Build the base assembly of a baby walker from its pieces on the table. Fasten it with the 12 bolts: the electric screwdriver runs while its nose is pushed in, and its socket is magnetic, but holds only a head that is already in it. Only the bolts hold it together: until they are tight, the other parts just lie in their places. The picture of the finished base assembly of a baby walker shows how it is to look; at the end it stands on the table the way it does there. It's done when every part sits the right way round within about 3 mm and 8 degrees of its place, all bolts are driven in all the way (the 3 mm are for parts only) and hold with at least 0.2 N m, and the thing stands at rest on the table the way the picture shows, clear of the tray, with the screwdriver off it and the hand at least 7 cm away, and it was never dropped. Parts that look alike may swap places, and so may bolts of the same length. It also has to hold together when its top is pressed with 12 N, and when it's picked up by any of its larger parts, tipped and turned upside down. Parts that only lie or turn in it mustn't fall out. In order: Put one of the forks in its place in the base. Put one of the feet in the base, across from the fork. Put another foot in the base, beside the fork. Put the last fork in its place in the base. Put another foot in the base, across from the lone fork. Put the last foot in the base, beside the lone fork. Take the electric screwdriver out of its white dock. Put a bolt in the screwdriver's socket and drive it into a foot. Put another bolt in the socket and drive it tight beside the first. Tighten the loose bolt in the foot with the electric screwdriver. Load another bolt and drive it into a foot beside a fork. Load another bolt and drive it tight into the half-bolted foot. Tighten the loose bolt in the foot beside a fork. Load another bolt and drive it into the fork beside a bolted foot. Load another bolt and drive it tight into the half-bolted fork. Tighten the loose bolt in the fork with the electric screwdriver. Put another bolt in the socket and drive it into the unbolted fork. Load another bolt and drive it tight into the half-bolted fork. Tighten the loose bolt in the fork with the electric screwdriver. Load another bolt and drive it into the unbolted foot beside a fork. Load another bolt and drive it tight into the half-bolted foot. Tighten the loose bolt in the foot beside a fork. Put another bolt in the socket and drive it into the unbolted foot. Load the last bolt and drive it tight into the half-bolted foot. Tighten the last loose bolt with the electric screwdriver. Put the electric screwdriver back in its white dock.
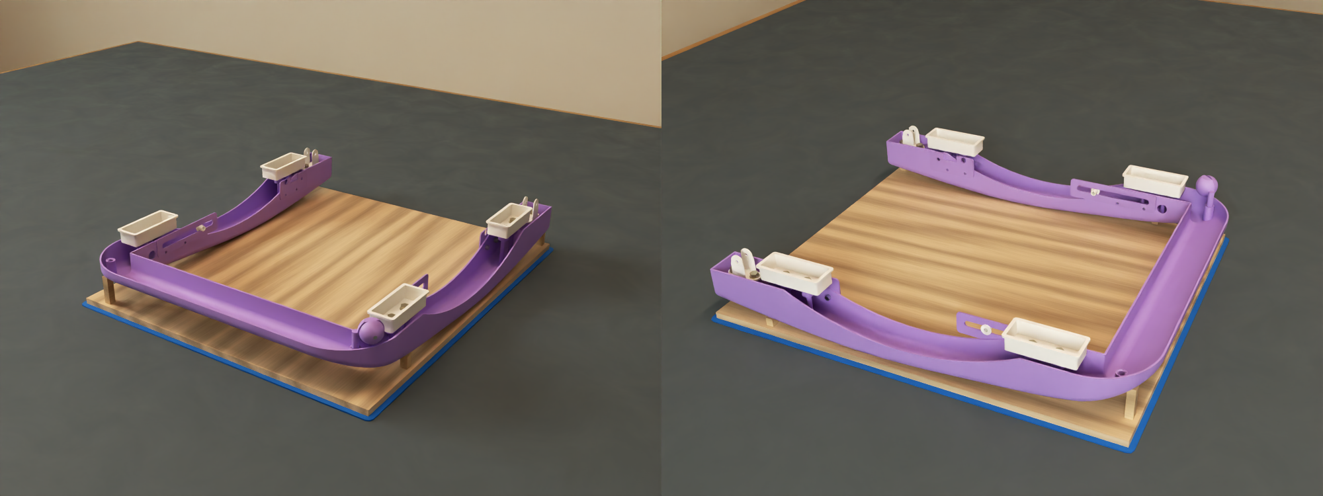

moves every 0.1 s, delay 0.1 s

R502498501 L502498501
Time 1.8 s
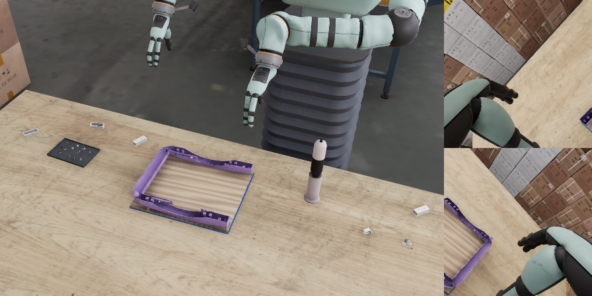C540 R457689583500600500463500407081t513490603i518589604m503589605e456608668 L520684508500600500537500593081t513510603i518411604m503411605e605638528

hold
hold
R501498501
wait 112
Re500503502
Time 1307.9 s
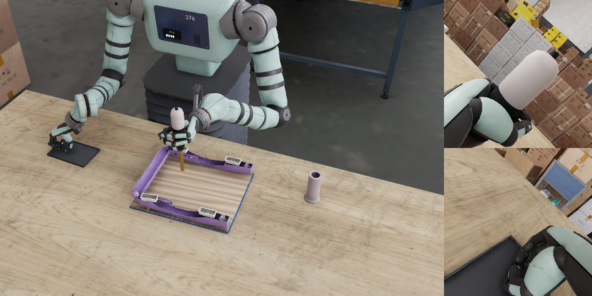C540 R366781582497598483401500517000t515531590i515548592m505536563e400756659 L462715521405501468468495595000t513469602i517463603m504465601e546751596

Rt500504500i501495500
Ri501496500
Rt500500501i500499500
Rt500500499i500499499m500500499
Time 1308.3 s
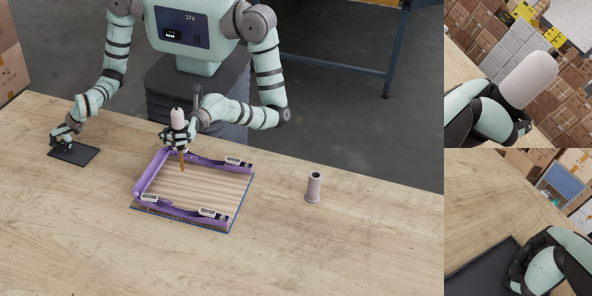C540 R366781582497598482401500517000t515534590i516544592m505536563e400756659 L462715521405501468468495595000t513469602i517463603m504465601e546751596

Rt500501498i500498498m500500497
hold
Rt500502499i500497499m500500497
Rm500500497
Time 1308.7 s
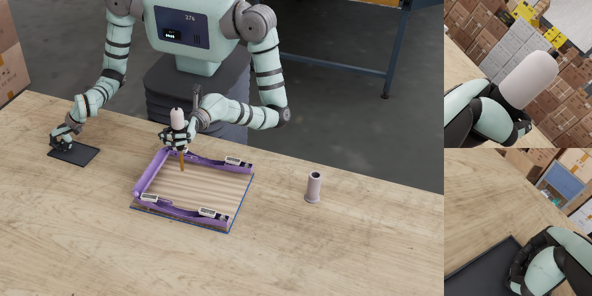C540 R366781582497598483401500517000t515533589i516544591m506536560e400756659 L462715521405501468468495595000t513469602i517463603m504465601e546751596

R501499501
Rm500500497
R500499500
R500498500
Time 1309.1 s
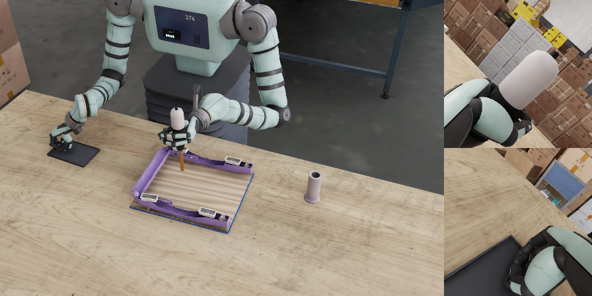C540 R366781582497598483401500517000t515533590i516544591m506537557e400756659 L462715521405501468468495595000t513469602i517463603m504465601e546751596

R500497501m500501499
R500496501
R500496501t501503499
R500495501e496499499
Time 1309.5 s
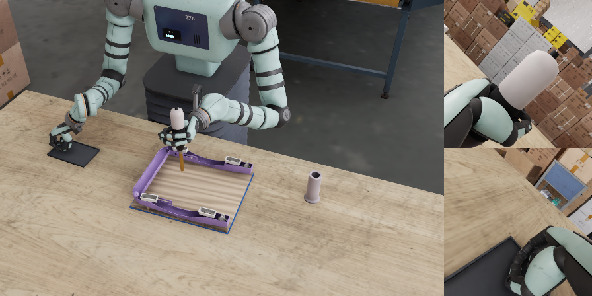C540 R366780582497598483401500517000t515533590i516544591m506537555e401756659 L462715521405501468468495595000t513469602i517463603m504465601e546751596

R501495501
R500495501e495499499
hold
Rt500503499
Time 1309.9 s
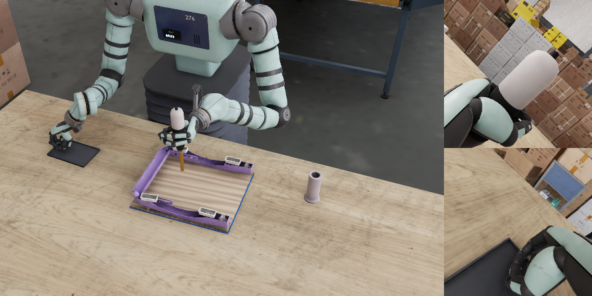C540 R366779582497598483401500517000t515533590i516544591m506537555e399755659 L462715521405501468468495595000t513469602i517463603m504465601e546751596

hold
hold
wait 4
Rt501504498i501497498
Rt501507496i501493496
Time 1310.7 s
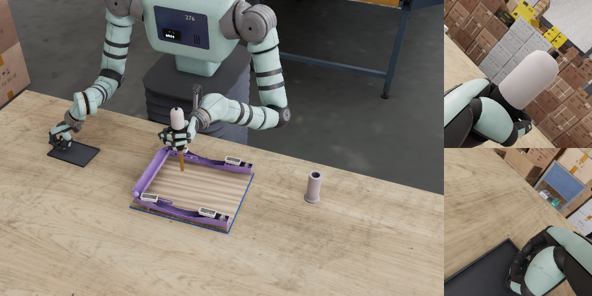C540 R366779582497598483401500517000t515533590i516544591m506537555e399755658 L462715521405501468468495595000t513469602i517463603m504465601e546751596

Rt501511493i502490493m500500499
R501498501
R501497501t502512493i503489493m500500498
R500496501i502489493
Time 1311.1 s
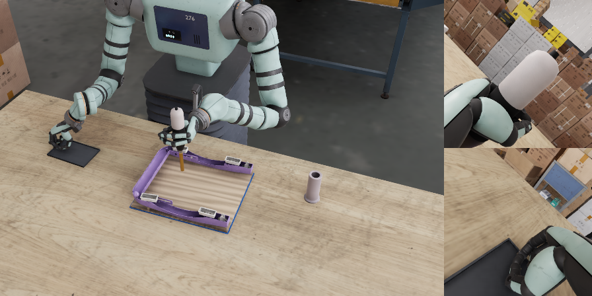C540 R366779582497598483401500517000t515533590i516544591m506537555e399755658 L462715521405501468468495595000t513469602i517463603m504465601e546751596

R500496501
R500496501
R500495501
R500495501
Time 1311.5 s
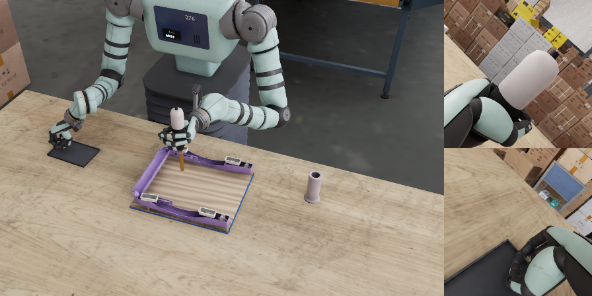C540 R366778582497598483401500517000t515533590i516544592m506537553e399755658 L462715521405501468468495595000t513469602i517463603m504465601e546751596

hold
R500498501
R500498501
hold
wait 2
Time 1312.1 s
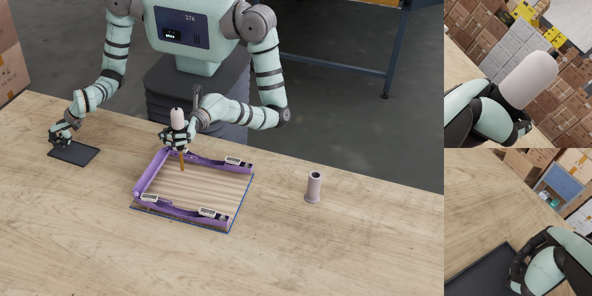C540 R366777582497598483401500517000t515533590i516544592m506537553e400755658 L462715521405501468468495595000t513469602i517463603m504465601e546751596

hold
hold
Lt504482493
hold
hold
Lt505483494
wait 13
L499498501
R501497501500499500500 L498498501502501500500
R502496501500498500500 L495499502504502499500
R503496500500495501500 L491500502505502499500
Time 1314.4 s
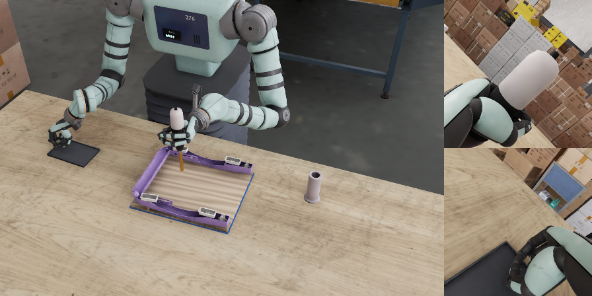C540 R366776582497598483401500516000t515533590i516544592m506537553e400755658 L461715521405501469469494595000t513469602i517463603m504465601e546751595

R505496499500491501500 L486501501507503500500e493496488
R508496498501486501500 L483501501510504499500
R510495498501484501500 L482502501511505499500
R510496497501483501500e481495509 L481503501512505499500
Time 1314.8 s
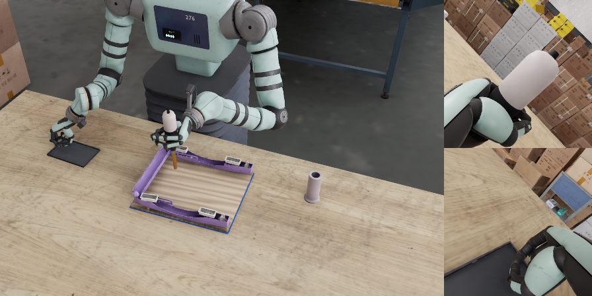C540 R369775581498599483400498503000t515533590i516544592m506537553e396755660 L455717521404505474473483595000t513469602i517463603m504465601e543749591

R510497497502482501500 L481504502512505499500
R510497497502481501500 L480506502511505499500
R510496497501481500500 L480509501511504499500
R510496497501482500500e478490506 L481512501512504499500
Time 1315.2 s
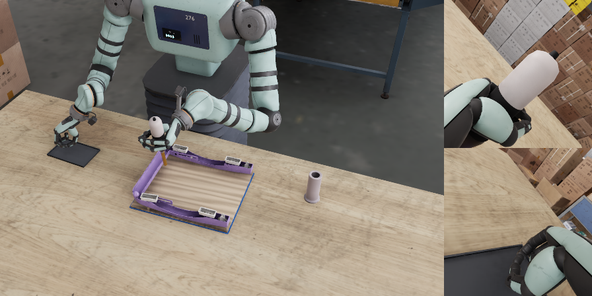C540 R373774580500599486403496476000t515533590i516544592m506537553e389752664 L446720521402508482480467592000t513469602i517463603m504465601e537748585

R510496497501482501500 L481513501512505499500
R511496497501481501500 L481514501511505499500e491494489
R511496497501481501500 L482514501511505499500
R511496497502482501500 L482513501511505499500
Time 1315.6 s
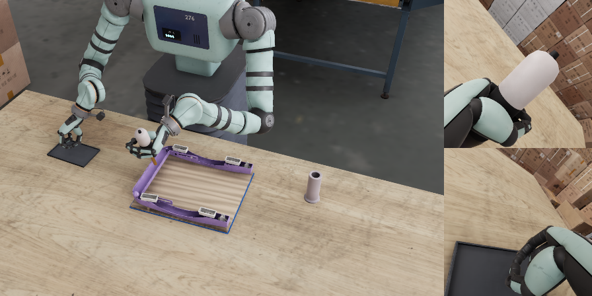C540 R378773578502599488414496449000t515533590i516544592m506537553e380748667 L437727522401511491486451586000t513469602i517463603m504465601e531746582

R511496496502482501500 L481513501511504499500
R511496496501481501500 L480513500512504499500
R511498497501481501500 L480513500512505499500
R511498497501482501500e482486497 L481513501511505499500
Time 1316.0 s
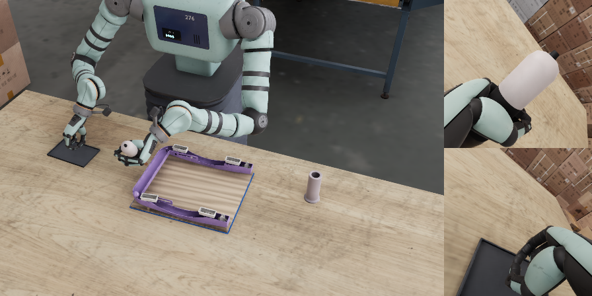C540 R383773576503600492432496427000t515533590i516544592m506537553e373743667 L428734522401512500492436577000t513469602i517463603m504465601e526744578

R511498496501482501500 L482513501511505500500
R512498496502482501500 L482515500511504499500
R512497496502481501500 L482518501511504499500
R511498496501481501500 L481520502511505499500
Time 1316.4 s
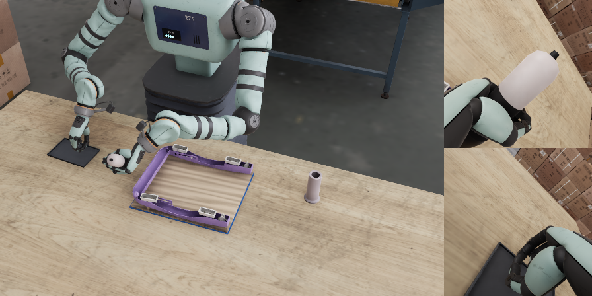C540 R387773575502600495455496411000t515534590i516544592m506537553e366738666 L419741522401511509497424565000t513469602i517463603m504465601e519741575

R511499496501482501500 L481522501511505499500e485488490
R512499497502482500500 L481523501511504499500e486484486
R512498497501482501500 L483523501511504499500e485484488
R512498496501482501500 L487521502509504499500e485486491
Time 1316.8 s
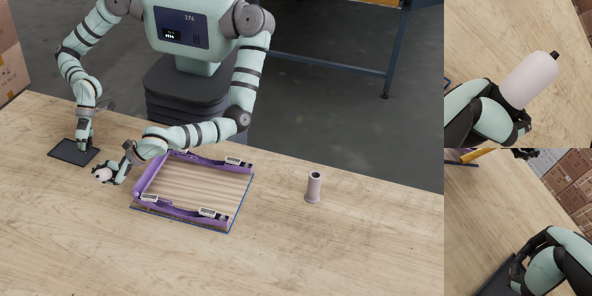C540 R392773573501600498482498402000t515534590i516543592m506537553e361733663 L409752523402509519502414551000t513469602i517463603m504465601e512736571

R512499496501482502500 L491517504507503499500e488490494
R513498497499482502500 L495513507505502499500
R513498497498482502500 L498510509503501499500
R514499497498482503500 L501505508
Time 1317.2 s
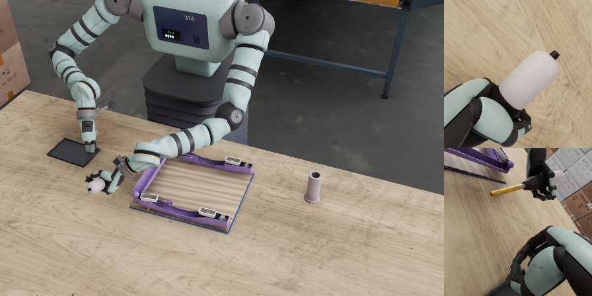C540 R397773571499600498510498400000t515534590i516543592m506537553e358729659 L404761524403507525504408540000t513469602i517463603m504465601e507733569

R515499497498482504500 L503502507
R517498496497482504500
R517499496497482503500 L501498502
R516500496497482503500
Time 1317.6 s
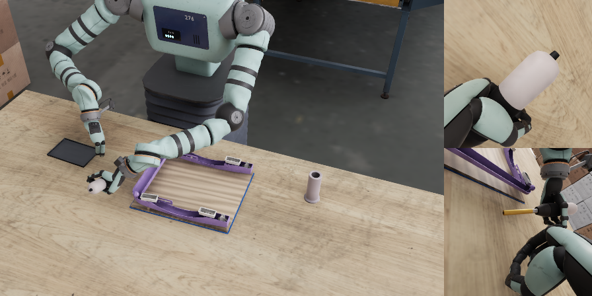C540 R403773569494600494537496407000t515534590i516543592m506537553e357727655 L404763527403507525504408539000t513469602i517463603m504465601e508734570

R515499495497482503500 L501498501
R516499496497482503500
R516500496497482504500
R516501496497482504500
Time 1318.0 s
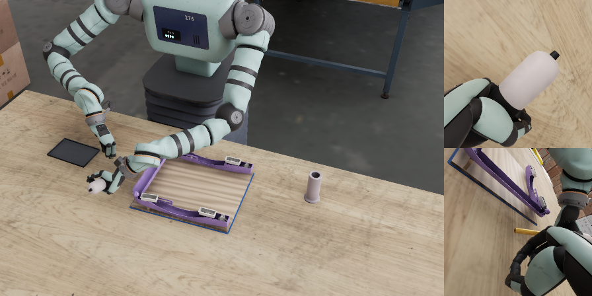C540 R410774566491599487561495421000t515534590i516543592m506537553e357725649 L404763527403507525504408539000t513469602i517463603m504465601e507734570

R515502496497483503500
R515503496497483503500
R515503496497482504500
R516502496497482504500
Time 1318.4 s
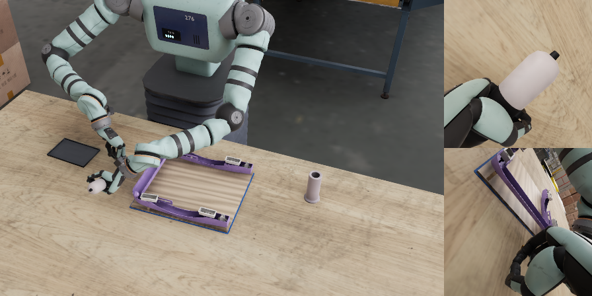C540 R416775564490598480580496441000t515534590i516543592m506537553e358723643 L404763527403507525504408539000t513469602i517463603m504465601e508734570

R515503496498483504500
R515503497498484503500
R514503497498485503500
R510504498498488502500
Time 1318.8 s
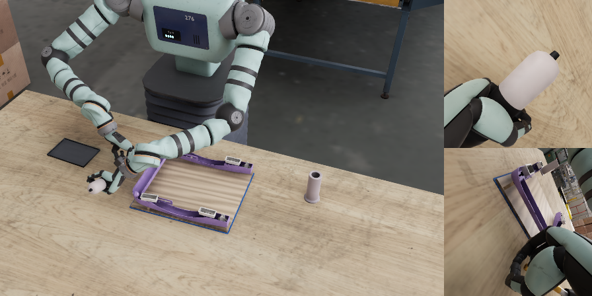C540 R423777562491596474593499464000t515534590i516543592m506537553e360721636 L404763527403507525504408539000t513469602i517463603m504465601e508734570

R507505500498493501500
R503505500499497501500
R501504501
R502502502500499500500
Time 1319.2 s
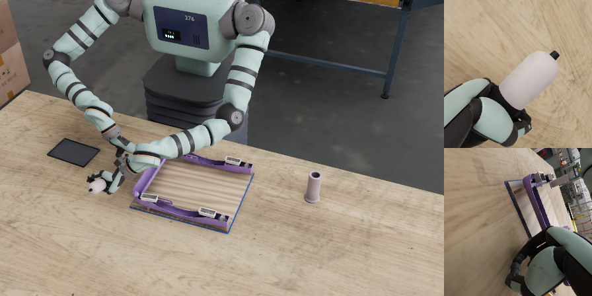C540 R425780561492595471597501476000t515534590i516543592m506537553e362722633 L404763527403507525504408539000t513469602i517463603m504465601e508734570

hold
R501500501
hold
hold
L501498501
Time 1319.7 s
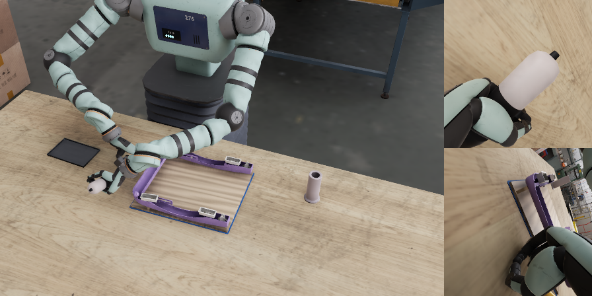C540 R426781561492595471597501477000t515534590i516543591m506537553e362722633 L404763527403507525504408539000t513469602i517463603m504465601e508734570

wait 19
Lt506483493
hold
hold
Lt505483494
hold
hold
hold
hold
hold
hold
hold
L501499503
L502500506
L502501509
L502502510
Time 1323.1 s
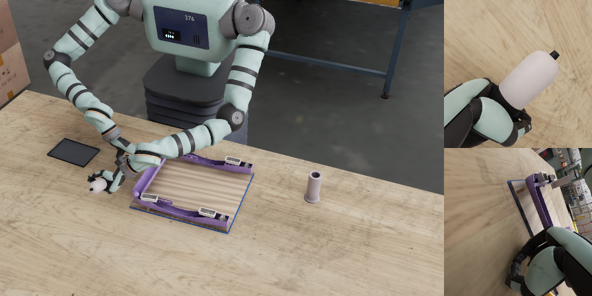C540 R426781561492595471597501477000t515534590i516543591m506537553e362722633 L405764529403507525503408539000t513469602i517463603m504465601e508735571

L502501508
R501499501 L502500505
L502499503e502498497
L502498503e503496495
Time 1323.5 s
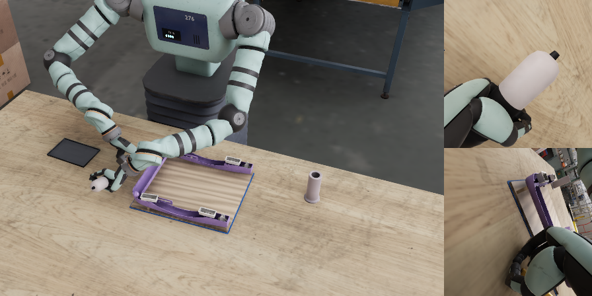C540 R426781561492595471597501477000t515534590i516543592m506537553e362722633 L405765531403507525504408539000t513469602i517463603m504465601e510737573

L501498504e503496495
L502499505
L502500506
R500500500 L502499505
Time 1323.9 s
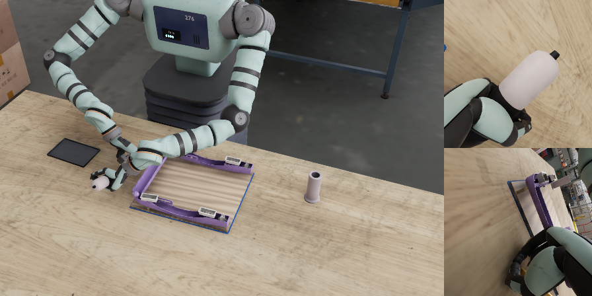C540 R426781561492595471597501477000t516534590i516543591m506537553e362722633 L405766533403507525504408539000t513469602i517463603m504465601e511736571

R500499500 L502499506
L502499506
L502499505
L502499505
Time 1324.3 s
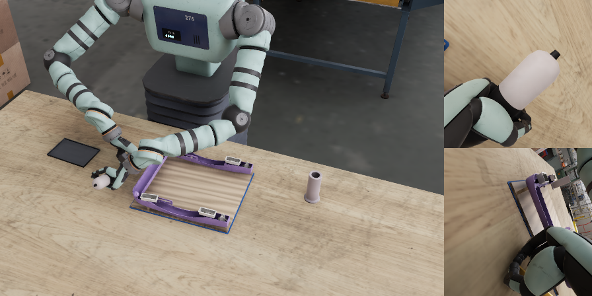C540 R426781561492595471597501477000t517533590i516543591m506537553e362722633 L406766534403507525504408539000t513469602i517463603m504465601e512737572

hold
R500500499
R500499499
R499500499i502490494 L500499502
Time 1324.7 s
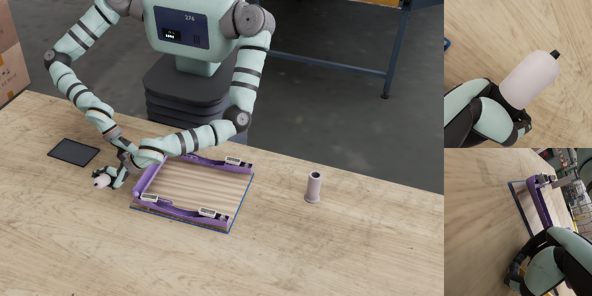C540 R426781561492595471597501477000t516533590i516543591m506537553e362722633 L406766535404507525504408539000t513469602i517463603m504465601e513737572

R499498499 L500498501
R500499499 L500498501
Rt500509495i502492496 L500499500
Rt499506497i501495498 L500499500
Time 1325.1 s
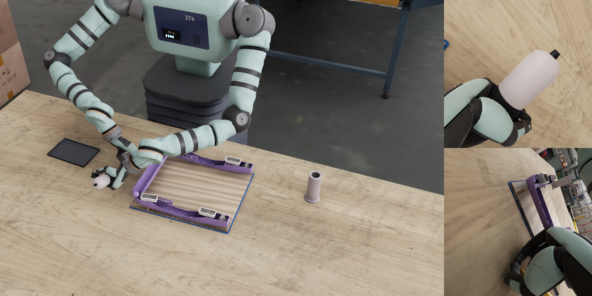C540 R426781561492595471597501477000t517534590i516543591m506537553e362722633 L406766534404507525504408539000t513469602i517463603m504465601e512737572

Rt499503498i500498499m500500502
Rm500500503
Ri500498500m500499504
hold
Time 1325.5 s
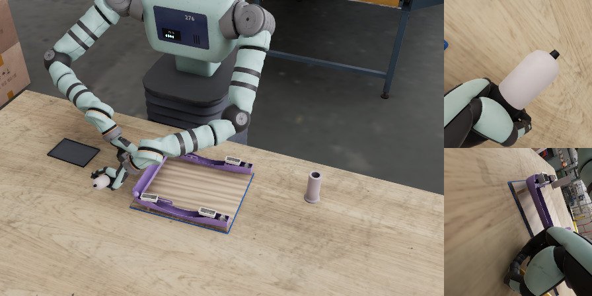C540 R426781561492595471597501477000t517534590i516543591m506537555e362722633 L406766534403507525504408539000t513469602i517463603m504465601e512737572

hold
Rm500500501
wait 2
Rt499502499i500499500
Rt500501500
Rt500499500i500501500
Rt500498500i500502500
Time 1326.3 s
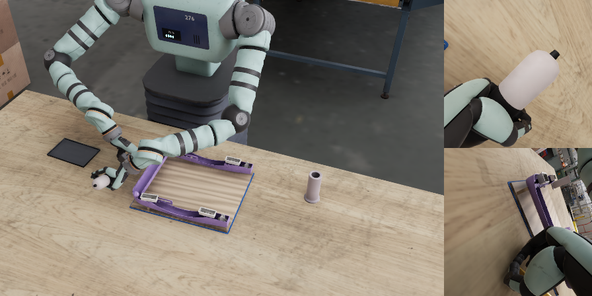C540 R426781561492595471597501477000t517533590i516543591m506536558e362723633 L406766534403507525504408539000t513469602i517463603m504465601e512737572

Rt500497500i500502500
Rt500497500i499503500
Rt500495501i499504501
Rt500495501i499505501
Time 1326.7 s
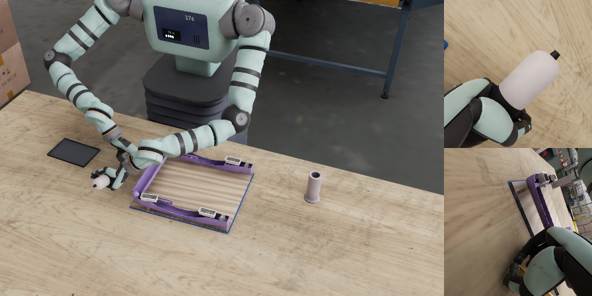C540 R426781561492595471597501477000t517532589i516545590m506536558e362723633 L406766534403507525504408539000t513469602i517463603m504465601e512737572

Rt500495501
Rt500496501i499503501
Rt500496501
hold
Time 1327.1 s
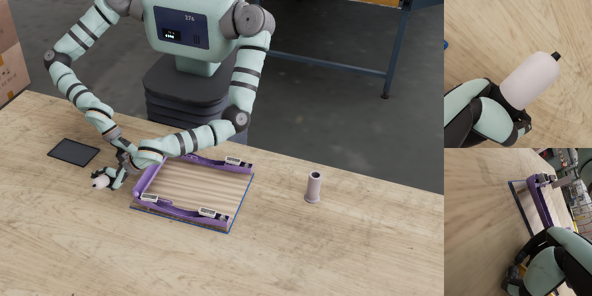C540 R426781561492595471597501477002t517528590i515548591m506536558e362723633 L406766534403507525504408539000t513469602i517463603m504465601e512737572

hold
Rt500499501
Rt498499501m499500505
R500498500t498502500i500499500m500500503
R500496501t499503499i501498499m500500499
R501493502
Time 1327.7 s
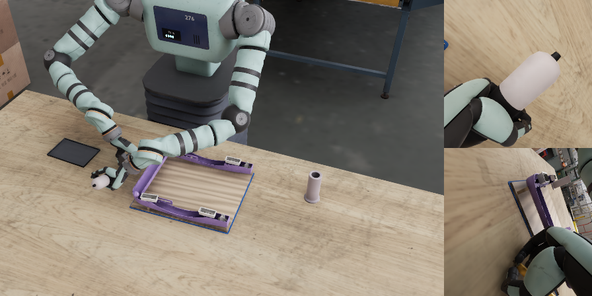C540 R426781561492595471597501477003t515527590i515549591m505536561e362722633 L406766534403507525504408539000t513469602i517463603m504465601e512737572

R502491503t500501501i499503501m500500502
R501492503i499504502
R501494502
hold
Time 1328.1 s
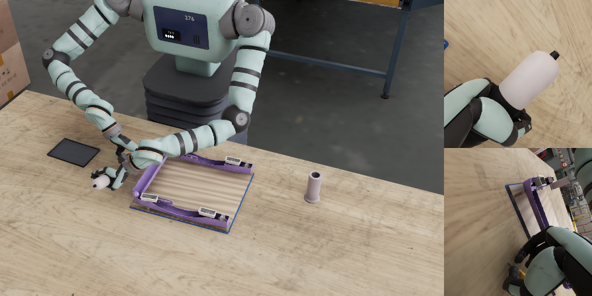C540 R426779562492595470597501477002t515529590i515550592m506536562e361721633 L406766534403507525504408539000t513469602i517463603m504465601e512737572

hold
hold
Ri500499500
hold
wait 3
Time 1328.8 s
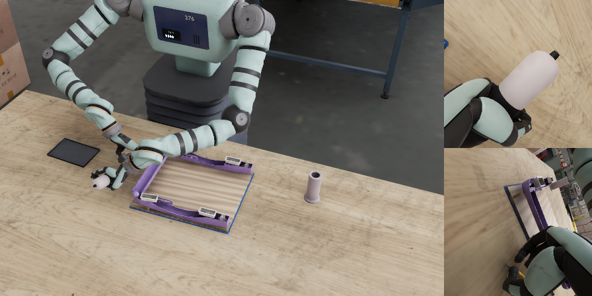C540 R426779562492595471597501477002t515529591i515550592m506536562e361721633 L405766534403507525504408539000t513469602i517463603m504465601e512737572

hold
hold
hold
hold
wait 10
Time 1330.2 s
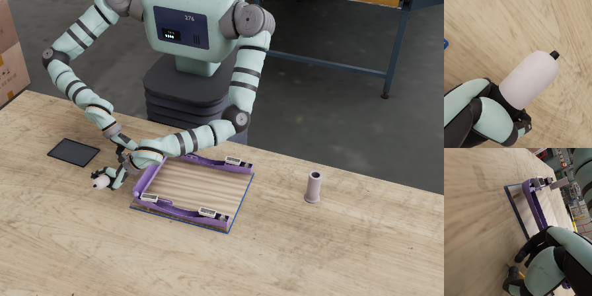C540 R426779562492595471597501477002t515529591i515550592m506536562e361721633 L405766534403507525504408539000t513469602i517463603m504465601e512737572

hold
hold
hold
hold
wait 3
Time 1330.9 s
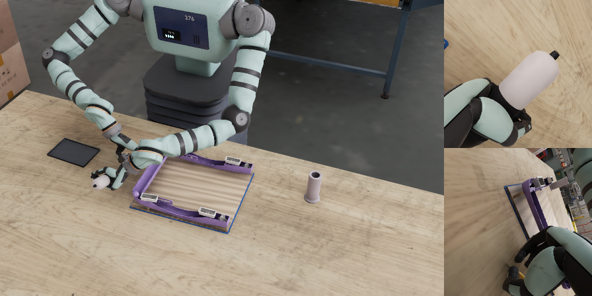C540 R426779562492595471597501477002t515529591i515550592m506536562e361721633 L405766534403507525504408539000t513469602i517463603m504465601e512737572

hold
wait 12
Li497521486
hold
R501497502 L501497500
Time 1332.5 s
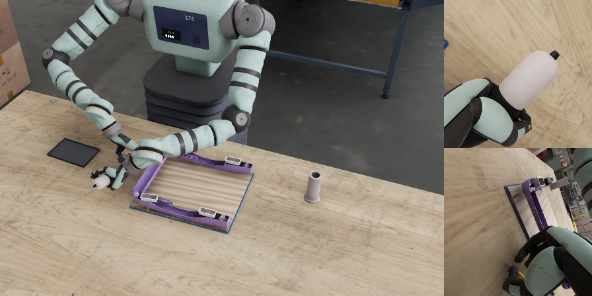C540 R426779562492595471597501477002t515529591i515550592m506536562e361721633 L405766534403507525504408539000t513469602i517463603m504465601e512737572

R501496502 L501497499
R501496502 L501494498499500500500
R501495502 L501489496498499500500
R501495502 L503481493495498500500e504493492
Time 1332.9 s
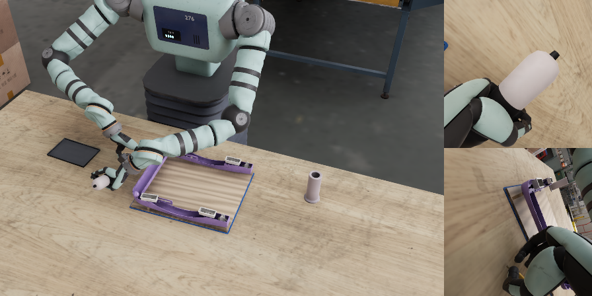C540 R426778563492595471597501477002t515529591i515550592m506536562e361721633 L406765533403507525504408540000t513469602i517463603m504465601e512737571

R502496502 L506473491492498500500
L510465492489497501500
L514460493486496502500
L515460493484496502500
